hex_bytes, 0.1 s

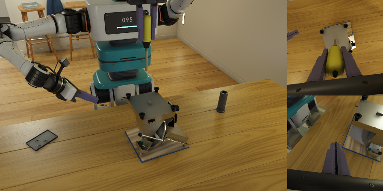R -204 554 847, 59 66 46, 62 0 -79, 2. L 12 290 870, 1 100 0, 95 0 31, 34. Base. Camera 753, 0 53 85, 100 0 0

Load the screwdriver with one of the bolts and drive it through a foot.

8EF89887E7D38F1839FF3800800800800800800D05800800800
